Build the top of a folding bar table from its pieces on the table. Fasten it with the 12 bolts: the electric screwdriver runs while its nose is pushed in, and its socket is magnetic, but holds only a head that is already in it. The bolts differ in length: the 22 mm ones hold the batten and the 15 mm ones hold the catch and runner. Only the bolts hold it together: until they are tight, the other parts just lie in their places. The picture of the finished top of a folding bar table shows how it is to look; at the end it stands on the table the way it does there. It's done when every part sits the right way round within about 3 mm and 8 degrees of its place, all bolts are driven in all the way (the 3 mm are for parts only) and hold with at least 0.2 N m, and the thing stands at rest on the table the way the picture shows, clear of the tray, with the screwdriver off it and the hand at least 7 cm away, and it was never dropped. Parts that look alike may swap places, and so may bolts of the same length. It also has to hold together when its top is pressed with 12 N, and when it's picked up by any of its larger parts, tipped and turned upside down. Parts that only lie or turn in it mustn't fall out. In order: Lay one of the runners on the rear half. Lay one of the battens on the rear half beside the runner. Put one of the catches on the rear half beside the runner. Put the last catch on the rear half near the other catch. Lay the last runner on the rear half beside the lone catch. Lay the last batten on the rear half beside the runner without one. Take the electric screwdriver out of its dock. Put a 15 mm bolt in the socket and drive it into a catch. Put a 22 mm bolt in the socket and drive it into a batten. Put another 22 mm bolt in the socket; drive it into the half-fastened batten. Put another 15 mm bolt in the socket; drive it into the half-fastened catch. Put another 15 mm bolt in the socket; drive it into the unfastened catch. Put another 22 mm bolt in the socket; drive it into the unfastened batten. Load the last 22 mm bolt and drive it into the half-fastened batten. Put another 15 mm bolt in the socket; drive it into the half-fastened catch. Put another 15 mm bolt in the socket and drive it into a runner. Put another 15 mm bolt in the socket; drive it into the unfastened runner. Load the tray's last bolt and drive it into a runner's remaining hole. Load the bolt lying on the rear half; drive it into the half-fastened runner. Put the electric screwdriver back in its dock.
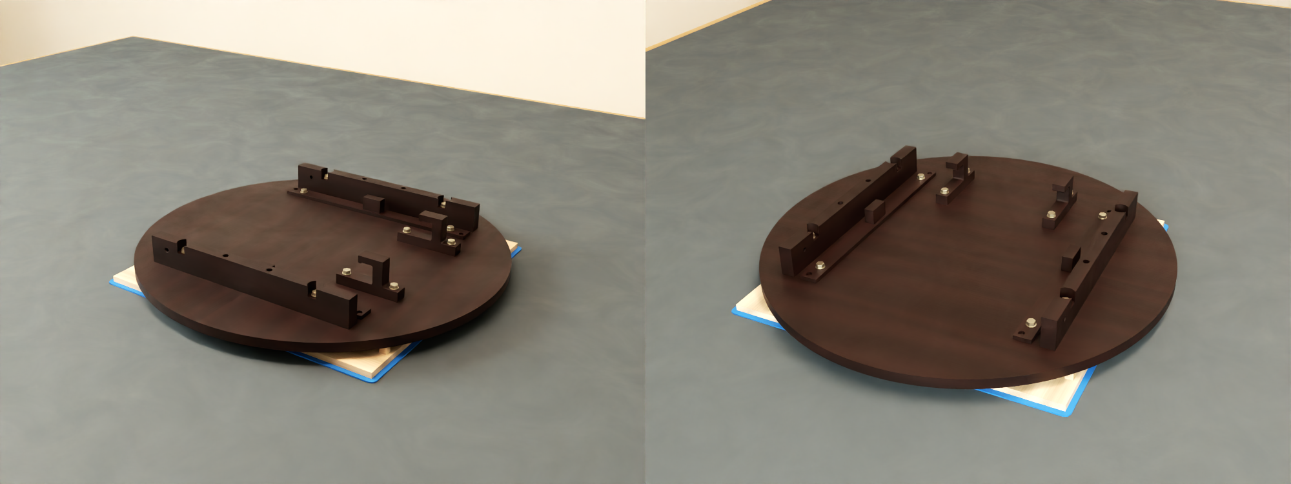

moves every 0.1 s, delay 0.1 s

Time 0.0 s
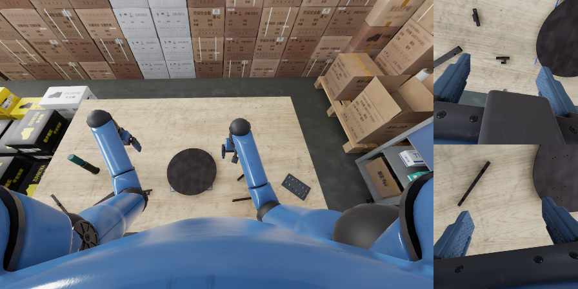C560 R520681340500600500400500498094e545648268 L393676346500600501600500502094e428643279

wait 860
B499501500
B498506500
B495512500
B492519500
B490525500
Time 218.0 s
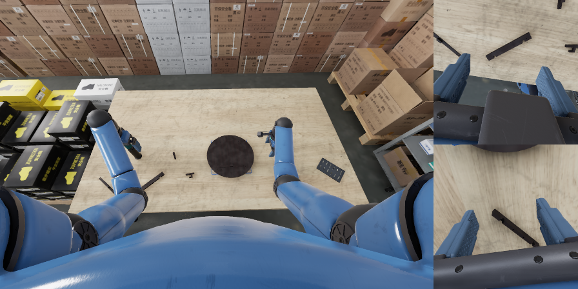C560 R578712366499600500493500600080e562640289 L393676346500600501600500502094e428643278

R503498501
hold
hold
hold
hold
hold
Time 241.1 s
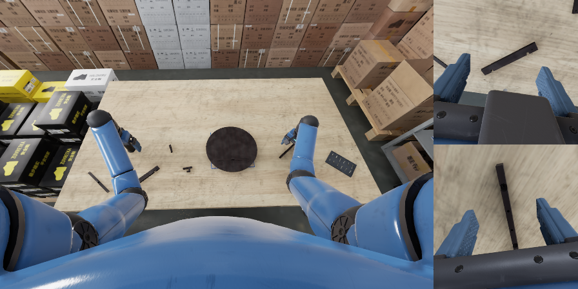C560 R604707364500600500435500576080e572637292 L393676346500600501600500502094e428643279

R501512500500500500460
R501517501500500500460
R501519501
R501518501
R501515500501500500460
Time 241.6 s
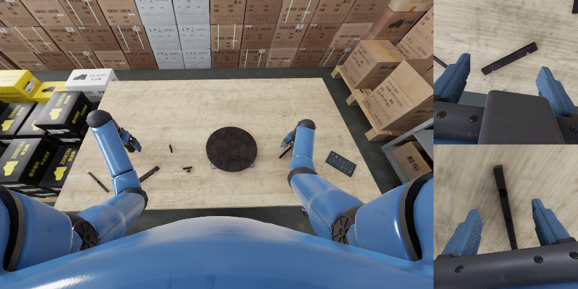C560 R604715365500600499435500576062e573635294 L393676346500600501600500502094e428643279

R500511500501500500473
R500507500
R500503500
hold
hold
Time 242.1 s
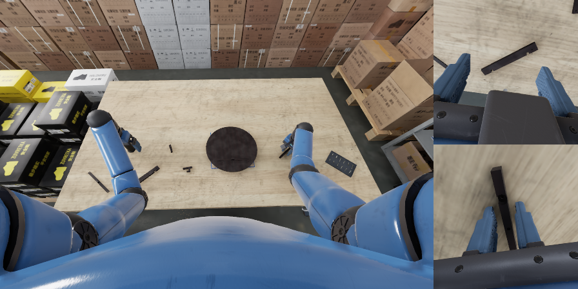C560 R604720365500600500435500576028e574634296 L393676346500600501600500502094e428643279

R500500500500500500472
hold
hold
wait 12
R500498500
R500495500
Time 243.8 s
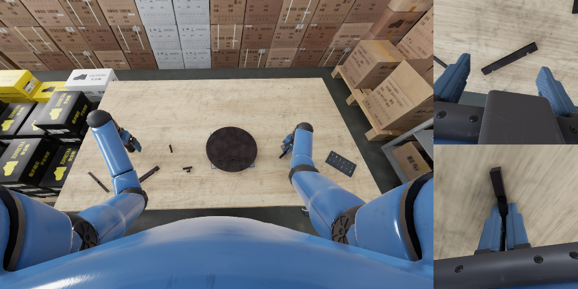C560 R604720365500600500435500576010e574634296 L393676346500600501600500502094e428643279

R499491499
R499483499
R499476500
R496474499499496500500
R491476497499491500500
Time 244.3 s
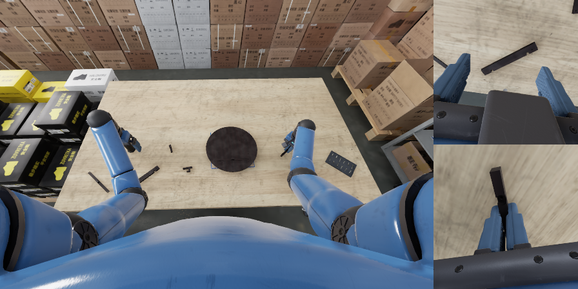C560 R604711365500600501435499576010e572636292 L393676346500600501600500502094e428643279

R483483495500484500500
R476489494500476500500
R469495492500470500500
R465499492500466500500
R464500491499464500500
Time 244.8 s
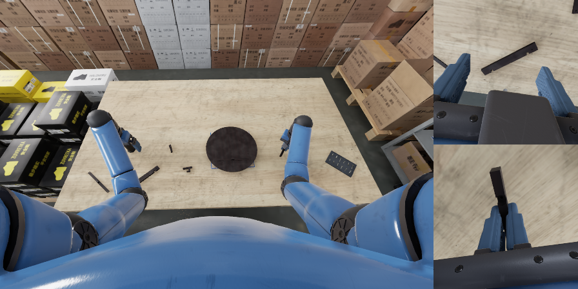C560 R591704362500600500409500542010e564642285 L393676346500600501600500502094e428643279

R464500491499464500500
R464500491500465501500
R464500490500465501500
R464500491500464500500
R464500491500464500500
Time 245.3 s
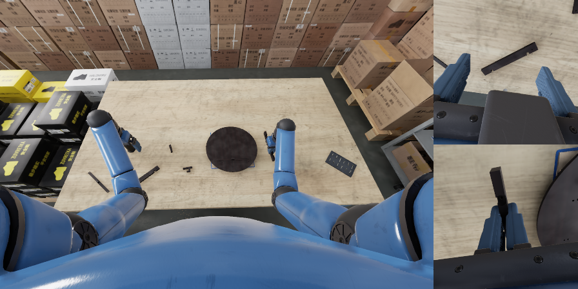C560 R571704357500600500403500475010e557645277 L393676346500600501600500502094e428643279

R464500491500465500500
R464500491500465500500
R464499492500464501500
R463498492499464501500
R463499491500464500500
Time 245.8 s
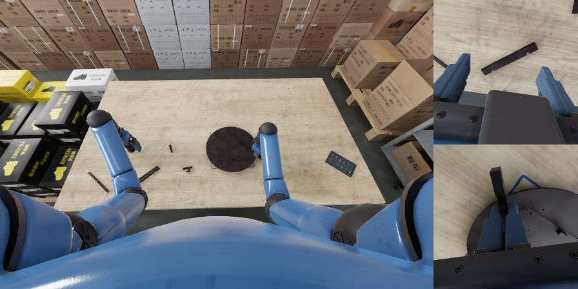C560 R551704352500600500441500419010e552647272 L393676346500600501600500502094e428643279

R465499491500465500500
R468499491500469500500
R473499493500473501500
R481500495500481501500
R489500497500488500500
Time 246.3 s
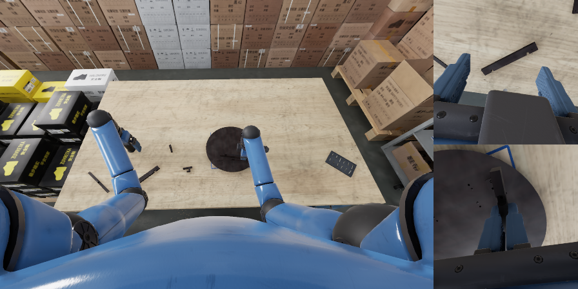C560 R534704348500600500496500400010e548648269 L393676346500600501600500502094e428643279

R495499499
hold
hold
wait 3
R500500500
hold
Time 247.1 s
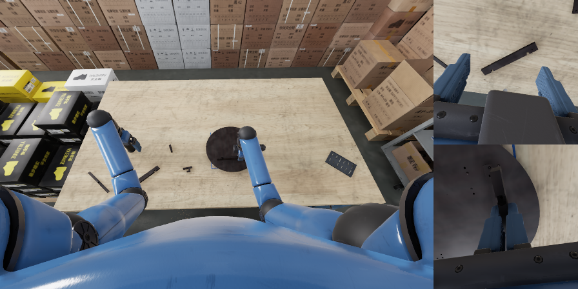C560 R532704347500600500503500400010e548648269 L393676346500600501600500502094e428643279

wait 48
R500502500
R501506500
R501510500
R500514499
R499515499
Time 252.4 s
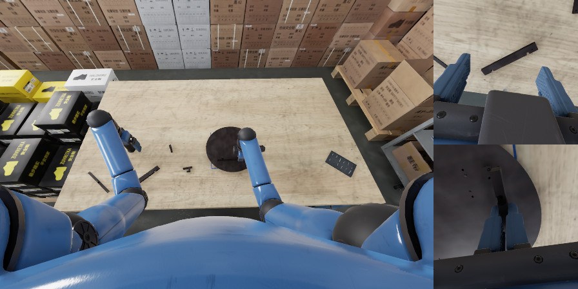C560 R532707347500600500503500400010e548648269 L393676346500600501600500502094e428643279

R500514500
R500510500
R500506500
R500503500
hold
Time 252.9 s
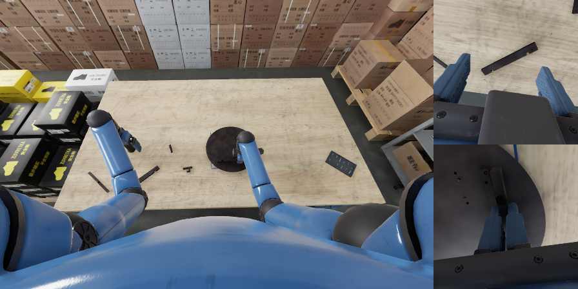C560 R532713347501600500503500400010e548648269 L393676346500600501600500502094e428643279

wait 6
R500500499
R500501499
R500503499
R500503499
R500502500
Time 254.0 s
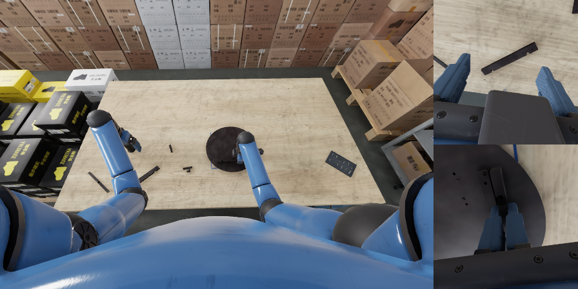C560 R532714347500600500503500400010e548648269 L393676346500600501600500502094e428643279

R500503500
R500503500
R501504499500500500500
R501505499
hold
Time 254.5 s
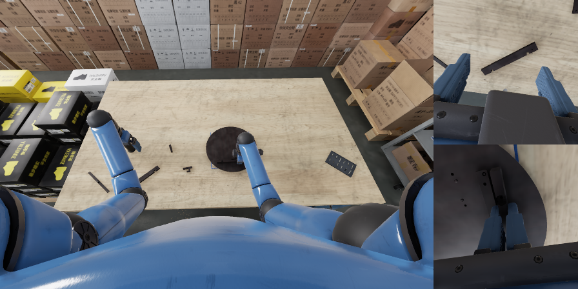C560 R532715348500600501503501400010e548648270 L393676346500600501600500502094e428643279

hold
hold
hold
hold
hold
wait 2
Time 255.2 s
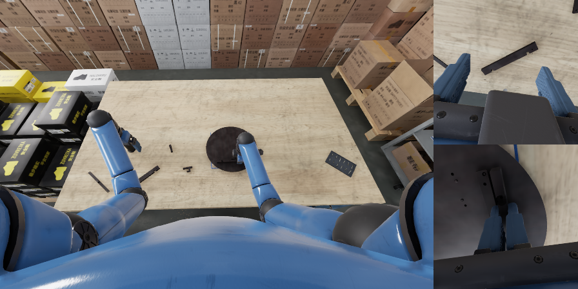C560 R532715348500600501503501400010e548648270 L393676346500600501600500502094e428643279

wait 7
R501504499
R501503499
R501502499
hold
R500501499500500500514
R500500499500500500510
hold
hold
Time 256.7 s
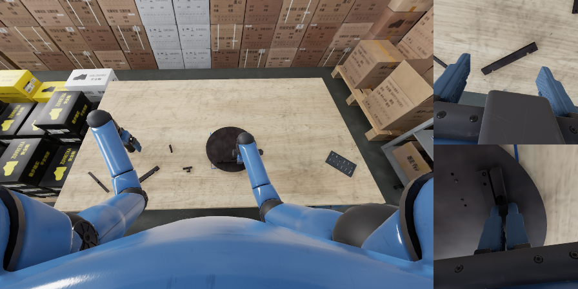C560 R532715347500600501503501400013e548648269 L393676346500600501600500502094e428643278

hold
R500500500
hold
R500498501
R500495501
R500488500
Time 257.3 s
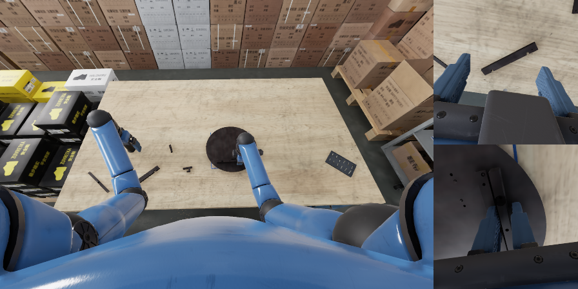C560 R532715347500600500503500400020e548648269 L393676346500600501600500502094e428643279

R500481499500500500540
R501477500500500500540
R501476500500500500540
R500479500500500500540
R500485500500500500540
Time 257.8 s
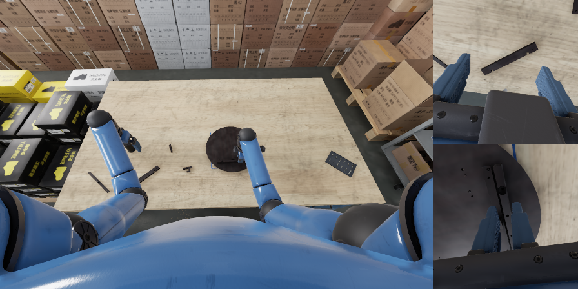C560 R532705347500600501503501400022e548648269 L393676346500600501600500502094e428643279

R500492500500500500540
R500497500499500500529
hold
R500500500500500500500
hold
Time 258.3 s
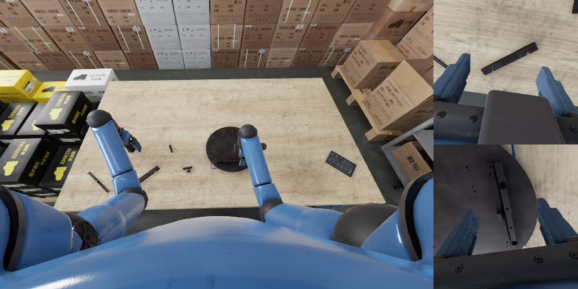C560 R532701347500600500503500400080e548648269 L393676346500600501600500502094e428643279

hold
hold
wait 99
L504501499
L510504498500499500500
L520509498500498500500
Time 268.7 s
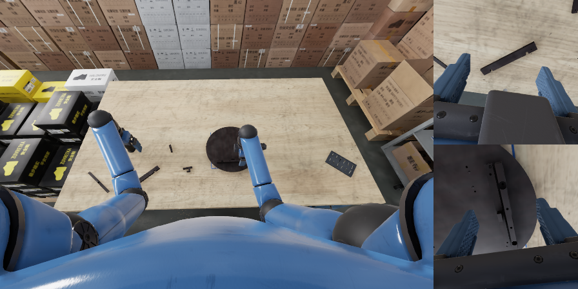C560 R532701347500600500503500400080e548648269 L395677346500600501600500502094e429643278

L529513498500498500500
L536517496500497500500
L539519496500497500500
L542520496500497500500
L543521496500496500500
